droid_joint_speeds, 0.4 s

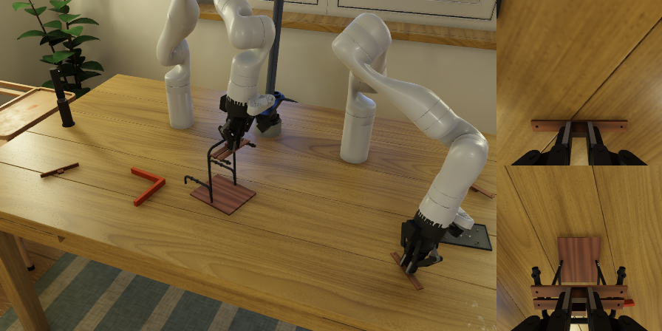R joints 51 42 6 65 1 84 26, 427 50 210, -6 -18 -98, 95 -30 0, 17. L joints -1 57 54 96 -65 65 -46, 524 543 30, 12 -17 -98, 80 60 0, 17. Camera 1344 449 814, -77 -30 -57, -36 93 -1

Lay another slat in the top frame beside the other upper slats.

[0.01, 0.00, 0.00, 0.00, 0.00, 0.00, -0.01, 0.63, 0.00, 0.00, 0.00, 0.00, 0.00, 0.00, 0.00, 1.00]
